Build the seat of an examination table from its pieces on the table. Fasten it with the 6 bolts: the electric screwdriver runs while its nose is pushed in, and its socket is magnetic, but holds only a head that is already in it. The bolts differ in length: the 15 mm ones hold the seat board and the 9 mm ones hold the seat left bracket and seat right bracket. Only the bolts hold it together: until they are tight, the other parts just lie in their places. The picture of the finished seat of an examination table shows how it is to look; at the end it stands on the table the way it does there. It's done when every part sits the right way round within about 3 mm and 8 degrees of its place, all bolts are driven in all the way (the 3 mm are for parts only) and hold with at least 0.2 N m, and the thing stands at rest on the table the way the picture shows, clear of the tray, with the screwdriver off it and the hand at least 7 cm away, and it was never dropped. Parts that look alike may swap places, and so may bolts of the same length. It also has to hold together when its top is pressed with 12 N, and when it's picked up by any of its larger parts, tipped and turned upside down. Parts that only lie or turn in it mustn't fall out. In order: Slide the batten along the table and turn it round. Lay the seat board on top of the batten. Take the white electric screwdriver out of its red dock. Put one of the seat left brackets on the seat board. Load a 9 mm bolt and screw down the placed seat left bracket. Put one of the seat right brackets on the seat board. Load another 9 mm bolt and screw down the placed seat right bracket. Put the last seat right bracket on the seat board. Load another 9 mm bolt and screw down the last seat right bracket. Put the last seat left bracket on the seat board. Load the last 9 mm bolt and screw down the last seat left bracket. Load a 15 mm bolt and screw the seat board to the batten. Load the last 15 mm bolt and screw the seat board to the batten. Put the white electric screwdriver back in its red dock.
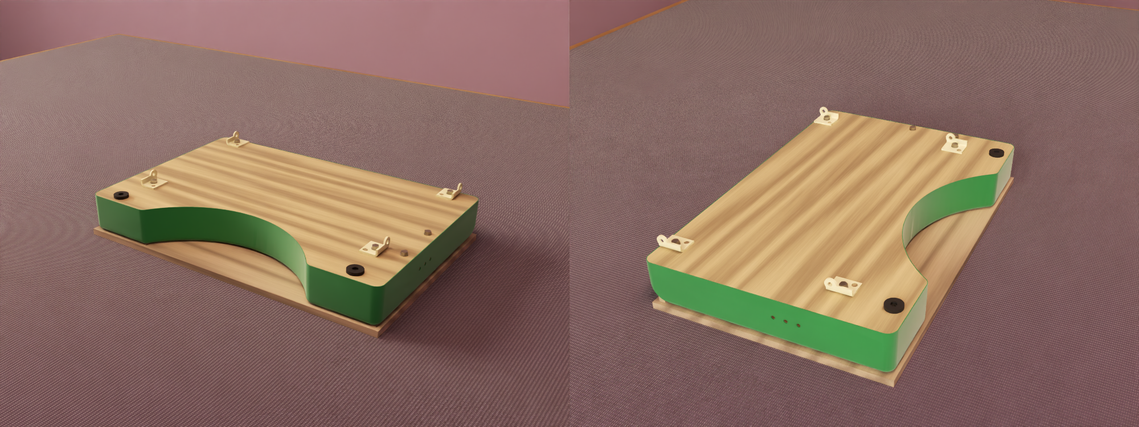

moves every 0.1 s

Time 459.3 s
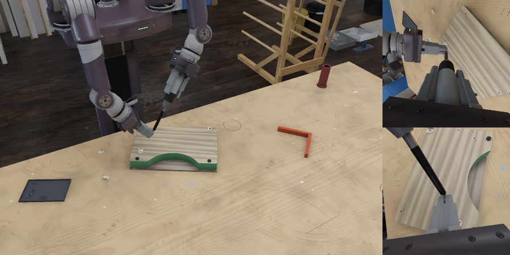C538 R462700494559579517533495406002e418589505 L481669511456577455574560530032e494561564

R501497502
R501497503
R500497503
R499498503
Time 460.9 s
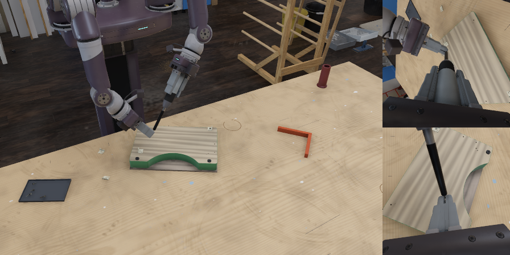C538 R463699494561578510545476414002e417588507 L481669512456577455555563554032e494561564

L499500501512478512500
L499499501512479512500
L500499501512478513500
L500500500512478513500
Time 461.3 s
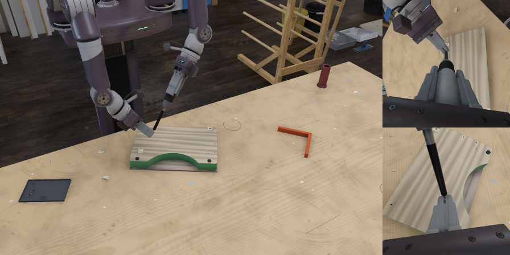C538 R463699494561578510545476414002e417588507 L481669512456577455522558578032e495560562

L499500500512478512500
L498500501512479512500
L499500501512479512500
L499500501512479512500
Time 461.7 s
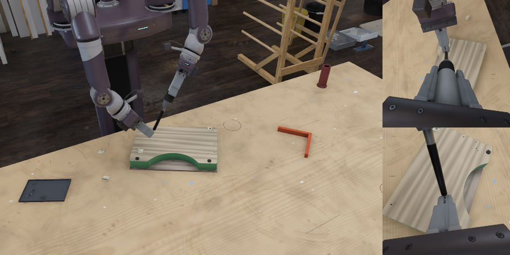C538 R463699494561578510545476414002e417588507 L481669512456578455485543589032e495560561

L499500501508485508500
L500500500504494503500
hold
L499500501
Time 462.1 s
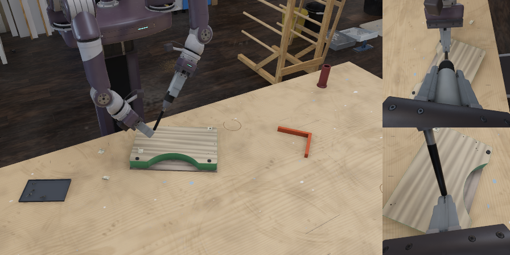C538 R463699494561578510545476414001e417588507 L482669511456578456474536590032e496559560

hold
hold
hold
hold
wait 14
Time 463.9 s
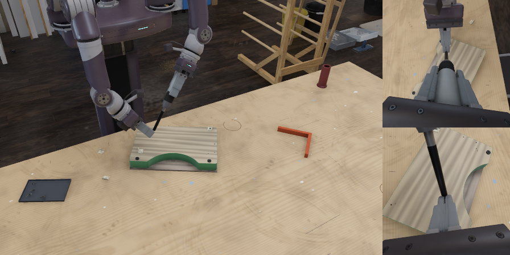C538 R463699494561578510545476414001e417588507 L481669512456578455475537589032e496560560

hold
hold
hold
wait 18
R500499501500500500514
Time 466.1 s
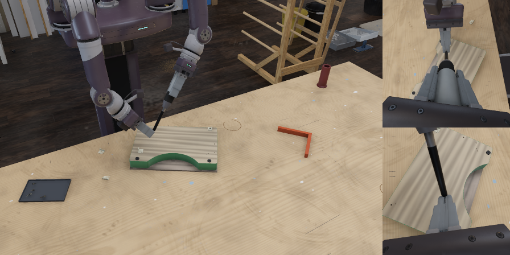C538 R463699494561578511545476414001e417588507 L481669511456578455475537589032e496560560

R500499501500500500511
hold
hold
L500496502
